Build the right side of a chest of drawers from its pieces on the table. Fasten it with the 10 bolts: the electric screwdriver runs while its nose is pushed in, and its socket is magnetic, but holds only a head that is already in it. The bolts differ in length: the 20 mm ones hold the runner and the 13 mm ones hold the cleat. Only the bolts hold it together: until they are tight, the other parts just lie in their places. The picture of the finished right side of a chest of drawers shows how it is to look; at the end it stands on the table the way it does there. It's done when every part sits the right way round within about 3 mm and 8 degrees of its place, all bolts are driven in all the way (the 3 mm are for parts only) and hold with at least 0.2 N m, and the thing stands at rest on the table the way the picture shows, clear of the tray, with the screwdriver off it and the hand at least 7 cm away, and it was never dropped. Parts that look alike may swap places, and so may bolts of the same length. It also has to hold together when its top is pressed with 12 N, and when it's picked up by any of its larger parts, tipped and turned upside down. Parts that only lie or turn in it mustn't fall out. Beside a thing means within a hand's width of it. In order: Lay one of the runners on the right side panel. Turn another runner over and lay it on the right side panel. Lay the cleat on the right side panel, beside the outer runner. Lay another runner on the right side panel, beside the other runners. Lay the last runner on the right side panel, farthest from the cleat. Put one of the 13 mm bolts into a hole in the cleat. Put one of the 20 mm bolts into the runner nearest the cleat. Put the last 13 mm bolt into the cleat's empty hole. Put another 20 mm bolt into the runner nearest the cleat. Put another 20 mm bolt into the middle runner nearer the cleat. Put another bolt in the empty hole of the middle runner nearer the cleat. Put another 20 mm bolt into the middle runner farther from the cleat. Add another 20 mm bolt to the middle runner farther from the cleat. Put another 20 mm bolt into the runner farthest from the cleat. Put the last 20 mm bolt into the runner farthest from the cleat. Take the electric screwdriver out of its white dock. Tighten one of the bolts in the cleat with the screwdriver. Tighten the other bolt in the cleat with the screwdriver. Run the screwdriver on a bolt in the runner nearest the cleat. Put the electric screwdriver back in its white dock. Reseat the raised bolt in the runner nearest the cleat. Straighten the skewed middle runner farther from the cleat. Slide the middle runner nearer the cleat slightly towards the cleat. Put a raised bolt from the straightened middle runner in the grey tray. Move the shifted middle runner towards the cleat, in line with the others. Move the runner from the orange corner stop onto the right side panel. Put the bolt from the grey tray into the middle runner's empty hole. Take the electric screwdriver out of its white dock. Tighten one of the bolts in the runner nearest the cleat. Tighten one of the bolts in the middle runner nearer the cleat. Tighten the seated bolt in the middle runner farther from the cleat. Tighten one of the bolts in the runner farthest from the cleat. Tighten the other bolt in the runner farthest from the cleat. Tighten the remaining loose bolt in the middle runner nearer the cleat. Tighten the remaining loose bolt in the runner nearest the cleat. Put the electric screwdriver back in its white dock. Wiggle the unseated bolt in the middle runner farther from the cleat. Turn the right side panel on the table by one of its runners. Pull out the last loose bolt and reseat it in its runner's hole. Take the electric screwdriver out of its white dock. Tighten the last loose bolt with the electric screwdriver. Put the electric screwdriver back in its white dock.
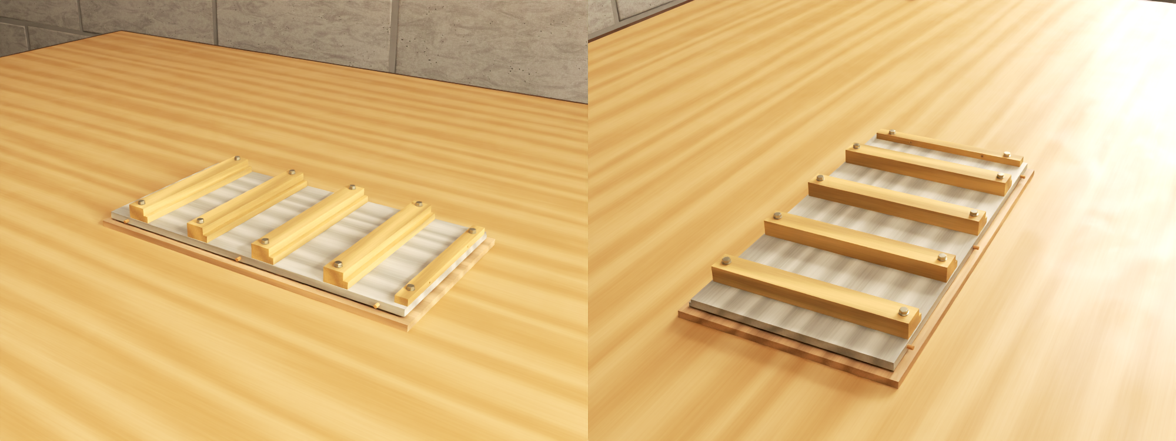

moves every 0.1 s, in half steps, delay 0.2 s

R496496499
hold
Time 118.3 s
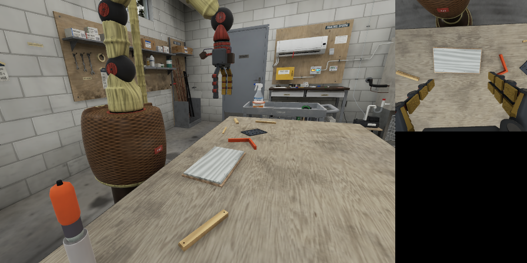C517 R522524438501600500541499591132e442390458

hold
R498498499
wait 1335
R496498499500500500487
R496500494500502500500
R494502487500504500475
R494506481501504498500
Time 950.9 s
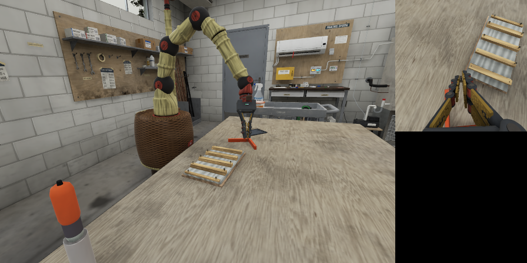C517 R556575460496594465400497505006e500428514

R461502440549500500500
R459502439552500498500
R454502435556500498500
R454506435556500498500
R459514444550500498500
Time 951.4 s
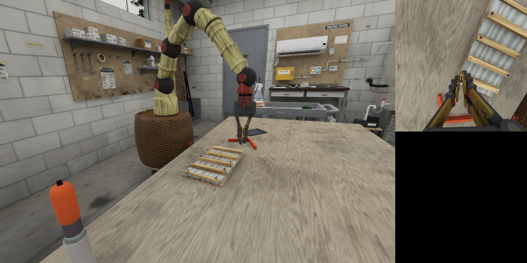C517 R547576445497600505400497504006e495430495

R468520460537498499500
R479524477523498500500
R488522491515500501500
R494516500
R497510501
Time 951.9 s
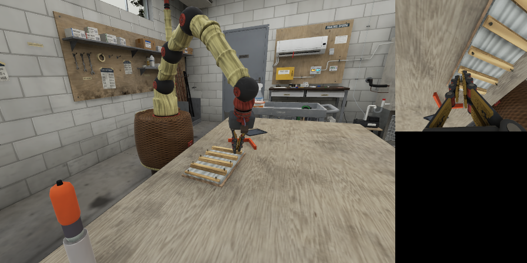C517 R539580432498592540400497502006e494445471

hold
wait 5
R499496504
hold
hold
hold
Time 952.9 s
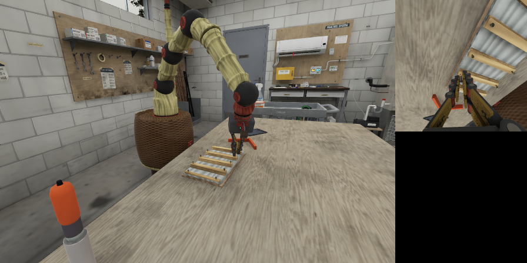C517 R538583432498591541400497502006e494448469

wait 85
R499498502499500497500
R500500500500502496500
R500502500500502496500
R497502501500502496500
hold
R499498502
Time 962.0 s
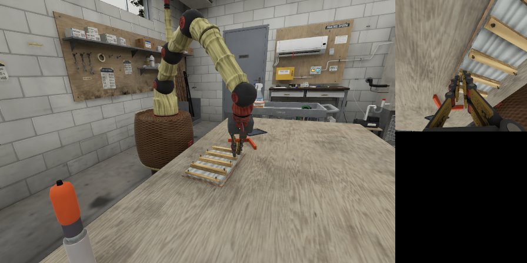C517 R539584432501591541400500503006e494448468

hold
R499498502
hold
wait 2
R499496502
hold
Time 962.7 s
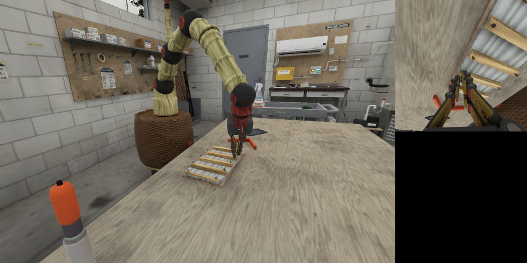C517 R538584432502591541400500504006e493449468

R501498503
R499498504
hold
R498496499
R500498500
R501498503
R500498504
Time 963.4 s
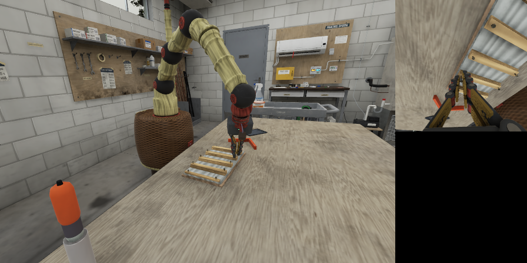C517 R538584432502591541400500504006e493449468

R499496504
R497494501
R497496501
R499498502
hold
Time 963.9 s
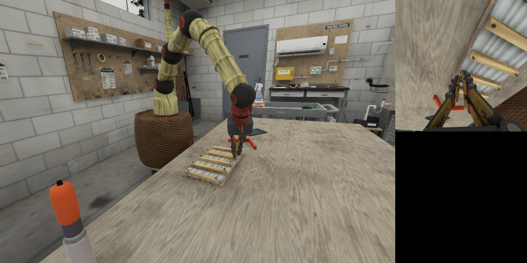C517 R538584432502591541400500504006e493449468

R499500502
R499498502
hold
hold
hold
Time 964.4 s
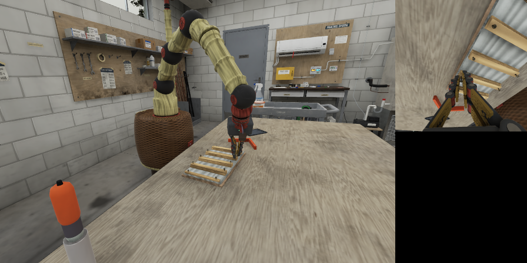C517 R539585432502591541400500504006e493449468

hold
hold
hold
hold
hold
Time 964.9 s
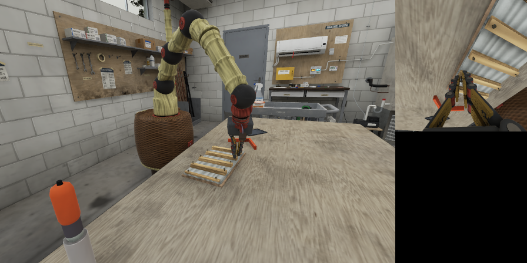C517 R539585432502591541400500504006e493449468

hold
hold
hold
hold
hold
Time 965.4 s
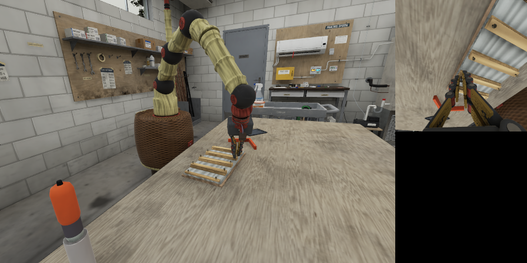C517 R539585432502591541400500504006e493449468

hold
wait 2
R499498504
R499502504
R499504504
R499504502
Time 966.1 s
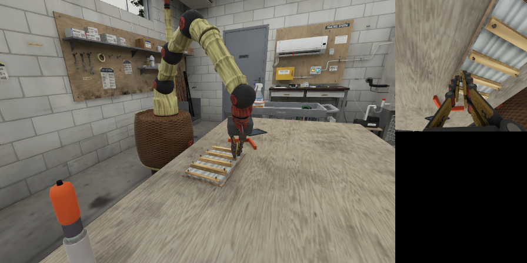C517 R539585432502591541400500504006e493449468

R499502502
R499500502500500500507
hold
hold
hold
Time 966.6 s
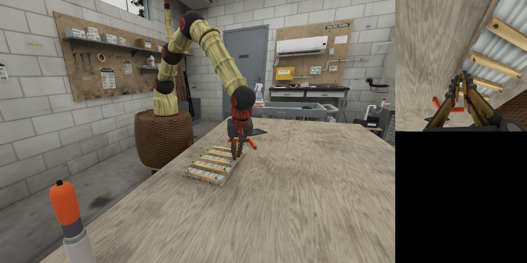C517 R539587432502591541400500504006e494450467

hold
hold
hold
R501490503
R500480504498500499500
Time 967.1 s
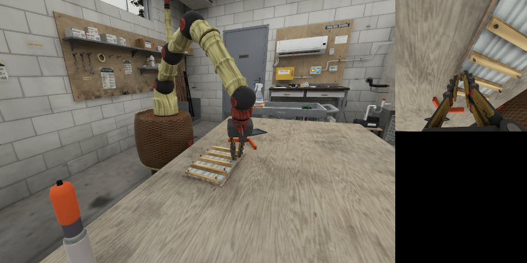C517 R539587432502591541400500504013e494450467

R502470507
R506464517496504500503
R518464532490510503503
R530468550484516502497
R540476569478522502500
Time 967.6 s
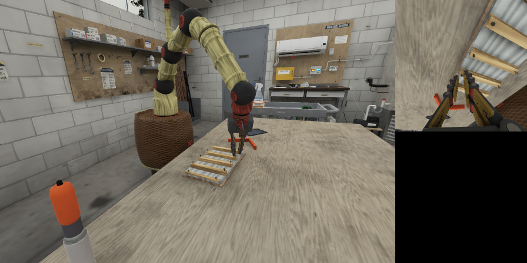C517 R539582433502592539400500505013e493446470

R548480582474528505500
R552480588474534507500
R553482591477544509500
R553488591484556509500
R554492589489568506500
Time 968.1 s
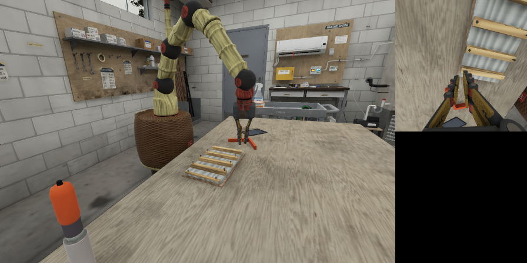C517 R551576451505598519404499527010e495432490

R554494589493580506500
R552494588498590506500
R549494589500594504500
R547494589501594503500
R550494588501594503500
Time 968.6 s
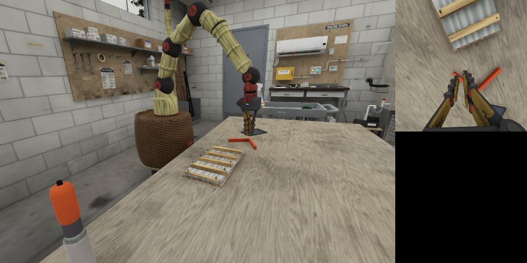C517 R565574475505600505441499581010e501427508

R551494586503594503500
R550498588505594504500
R548500587506592502500
R548500587506586500500
R550504588507578498500
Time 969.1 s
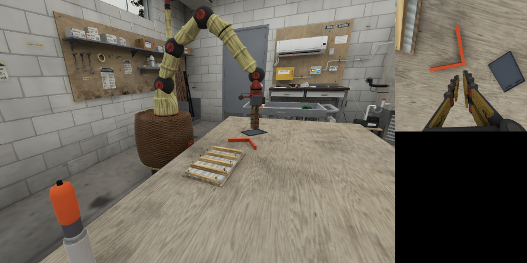C517 R579574499504600502523497597010e508428520

R552510588508564497500
R554516589508550495500
R554520589509540493500
R551522586507532492500
R542528576505526491500e541528533
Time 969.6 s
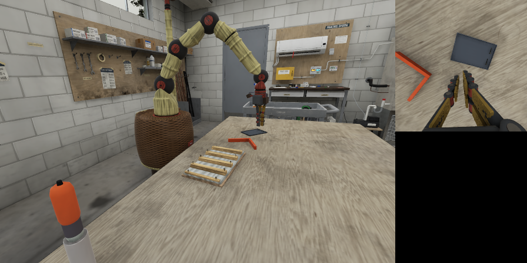C517 R593577523506600503577493564010e516433531

R533530560505520491500
R522530538505514493500
R510530519503508497500
R504520506
R498512499
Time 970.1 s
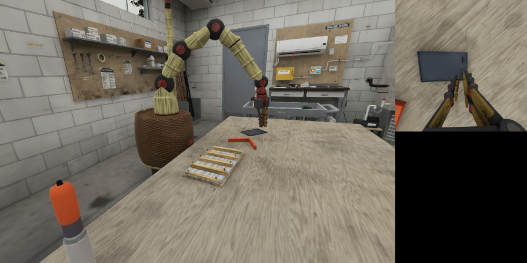C517 R604585542513599505589486544010e524439539

hold
hold
hold
hold
hold
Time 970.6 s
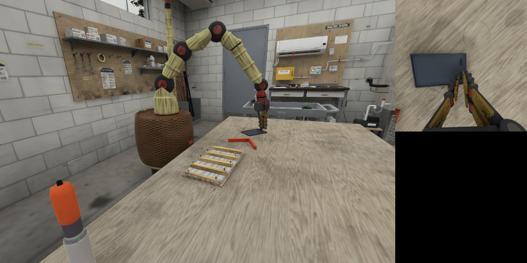C517 R605588543513599506589485543010e526441539

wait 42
R498502499501502498500
R500508500501504498500
R500514500500504500500
R504518501500504500500
R501514503
R499506502
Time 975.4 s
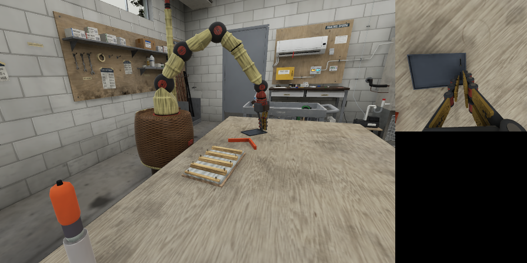C517 R606590543514599506590485541010e527443539

R498498499
R498500499
R498500499500500500497
hold
hold
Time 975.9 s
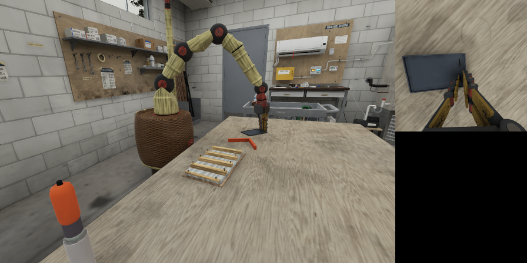C517 R606593543514599506590485540010e528444540

hold
hold
hold
hold
R494498498
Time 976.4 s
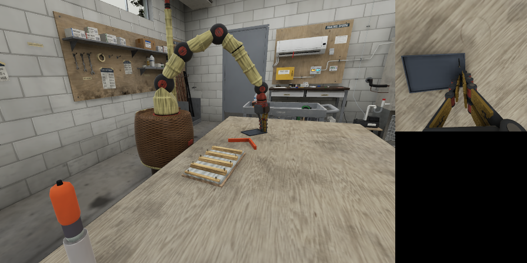C517 R606593543514599506590485540006e528444540

R493496497
R489496496
R488494493
R490496494
R491496496500500500505
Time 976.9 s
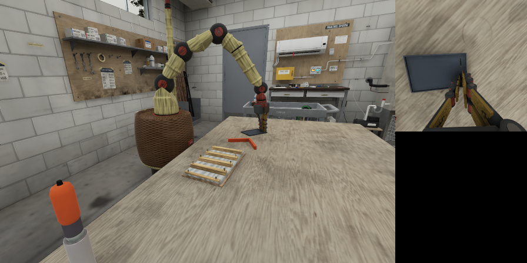C517 R605593543514599506590485540006e528444540

hold
hold
hold
hold
R498496499498500506500
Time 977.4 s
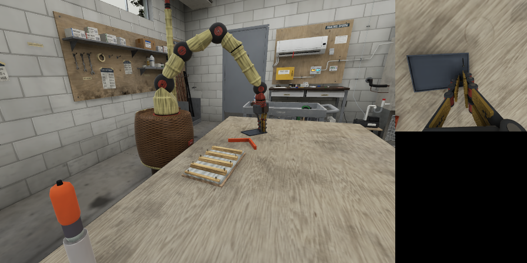C517 R604593542514599506590485540012e527443539

R500496500495500513500
R502496501492500516500
R502496501492500516500
R498494499496500511500
R498494499499500504500
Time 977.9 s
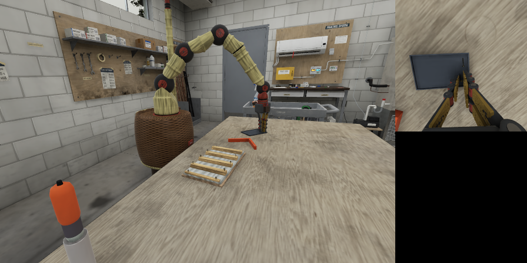C517 R605593542503600501591497541011e531446541

hold
R496496499
hold
hold
hold
hold
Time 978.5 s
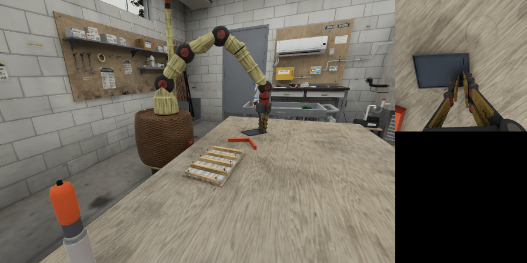C517 R604593542502600500591499541011e531447541

R498496499
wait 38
R498498499500498500500
R498500499500492500500
R498500499500486500500
R498500499500482500500
R498500499500484500500
hold
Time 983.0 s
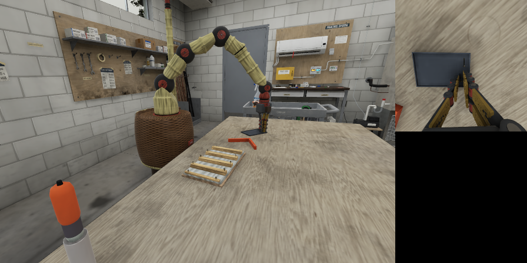C517 R605593542501600500588499547011e531447541

hold
R498498499500498500495
hold
hold
hold
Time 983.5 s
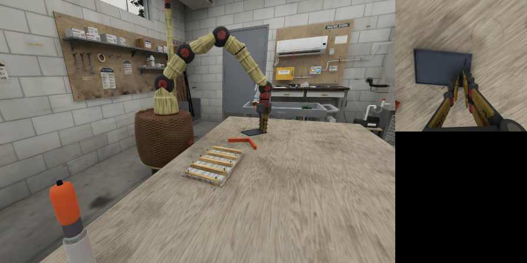C517 R605593542501600500585499553011e532448541

hold
hold
hold
hold
hold
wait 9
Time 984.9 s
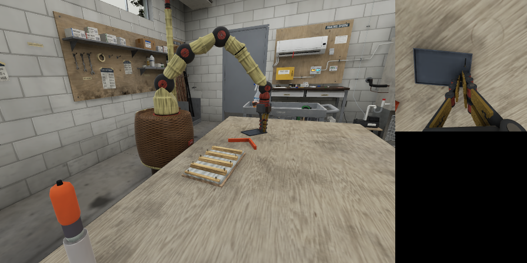C517 R605593542501600500585499553006e532448541

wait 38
R498494499
R496490499
R494480493501502498500
R489468485
R480458469500506500500
R471452453500508500500
R463456434500514500500
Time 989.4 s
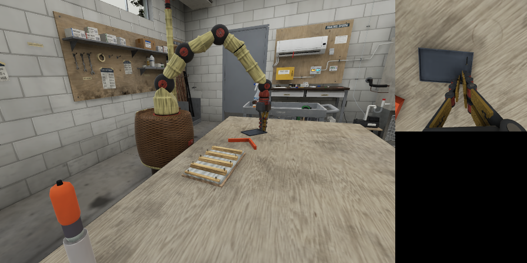C517 R603589540502600500586498552006e530445541

R453464420500522500500
R448476412499530502500
R447486409499536502500
R447494409499540502500
R446498407499544502500
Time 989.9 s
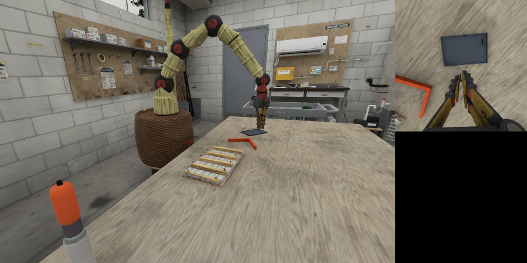C517 R592581521502600500594498534006e520436531

R446500407500542500500
R444504406498536499500
R445510413497528501500
R456516423497522501500
R465522440499514502500
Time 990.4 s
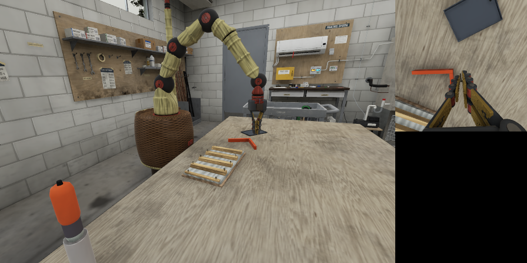C517 R578582496502600500600498498006e513432519

R476526457499508502500
R486522475
R492518488498502499500
R495512496
R498506499
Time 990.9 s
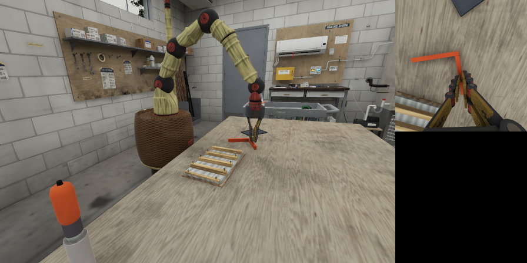C517 R572588483501600500599499489006e513435510

R500500500500500500506
hold
hold
hold
hold
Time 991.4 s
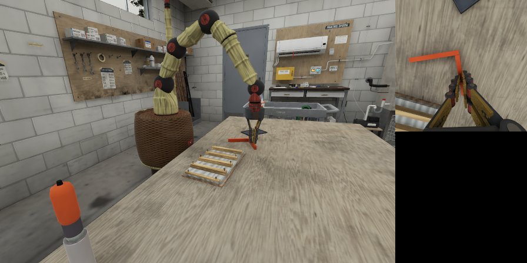C517 R572589483501600499599499488007e513436509

hold
R497498501
R497496501
R498492499507498498500
R499486497518494498500
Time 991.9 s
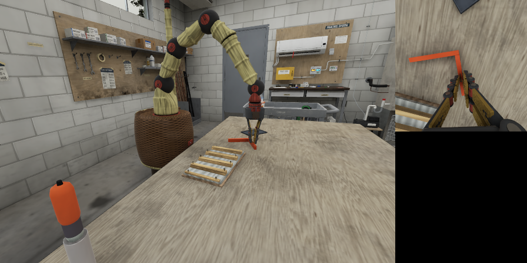C517 R572589483501600499599499488012e513436509

R498482493531492497500
R499482491545490496500
R499486491555490495500
R502492490564490495500
R502496490568494496500
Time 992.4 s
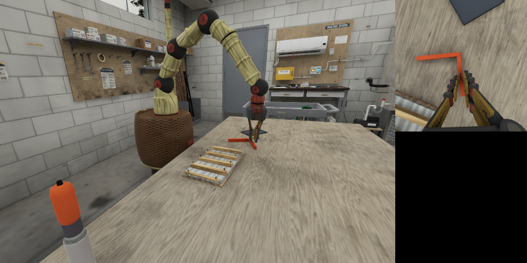C517 R572586482502597525600499494012e512438502

R499500491570496497500
R498500493565498497500
R497500492558500499500
R498500495546502498500
R496500499531502497500
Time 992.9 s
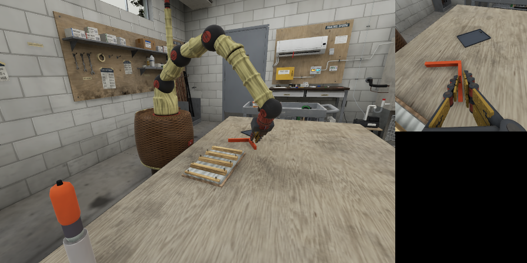C517 R573586480502567574600499499012e516461478

R497498501518500498500
hold
hold
hold
hold
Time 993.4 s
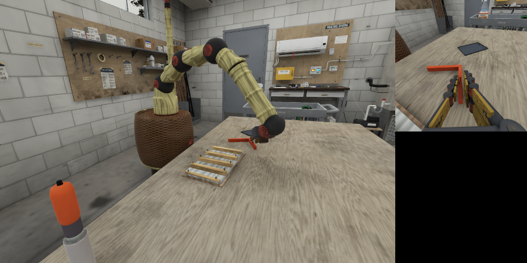C517 R572586479503551586600498498012e518476470

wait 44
R499498504
R498498506502502501500
R497502507
R497506507
R500508506
R499510504
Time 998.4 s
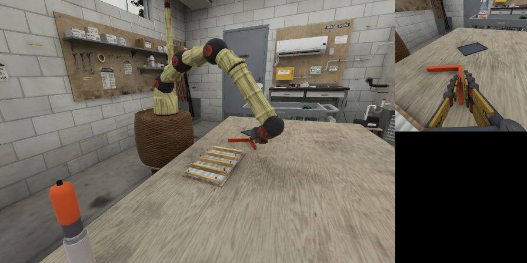C517 R572587479503550586600499497012e518476469

R497508501
hold
hold
R499500502498500499494
hold
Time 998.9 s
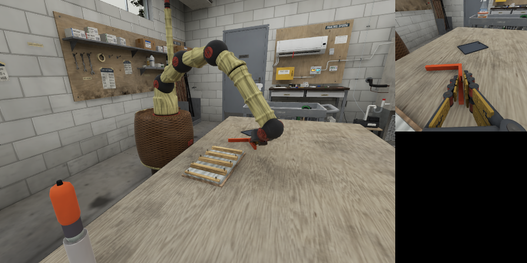C517 R572589480503550586600499497012e518478469

hold
hold
hold
R500500500
hold
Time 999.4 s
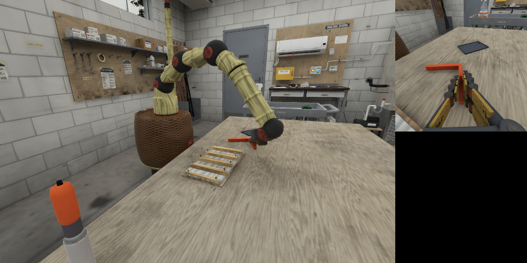C517 R572589480503550586600498497008e519478469

hold
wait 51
R497496503
R497490503
R492480503496502500500
R487468501491502501500
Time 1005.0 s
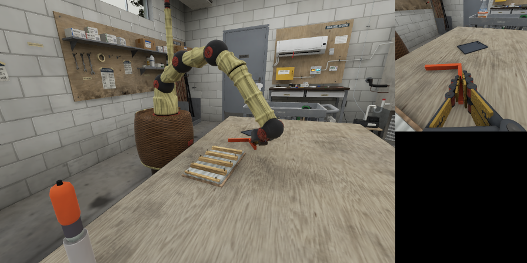C517 R572589480504551586600498497006e518477469

R470456501483502500500
R451450499471504502500
R442452495457508501500e453374544
R435460492448510502500
R430468488443510504500
